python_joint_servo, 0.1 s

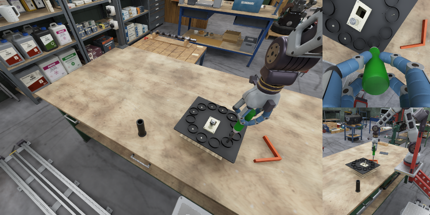R joints -16 16 123 -4 40 81, 670 109 279, 2 -4 -100, 46 -89 4, 11, tips 21 -14 144, 18 13 145, -18 4 141, -18 -5 142. Torso joints 475. Base. Head 30 48. Camera 247 229 684, 58 33 -74, 50 -87 0
arm.servo_j([-0.276, 0.286, 2.150, -0.068, 0.694, 1.422])
arm.gripper.move(0.011)
arm.move_thumb(0.021, -0.014, 0.144)
arm.move_index(0.018, 0.013, 0.145)
arm.move_middle(-0.018, 0.004, 0.141)
arm.move_ring(-0.018, -0.005, 0.142)
torso.move(0.475)
base.move(0.000, 0.000, 0.000)
head.move(0.518, 0.838)

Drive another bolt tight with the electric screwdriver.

arm.servo_j([-0.276, 0.282, 2.149, -0.067, 0.699, 1.421])
arm.gripper.move(0.000)
arm.move_thumb(0.018, 0.012, 0.129)
arm.move_index(0.018, -0.026, 0.118)
arm.move_middle(-0.018, -0.025, 0.120)
arm.move_ring(-0.018, 0.025, 0.119)
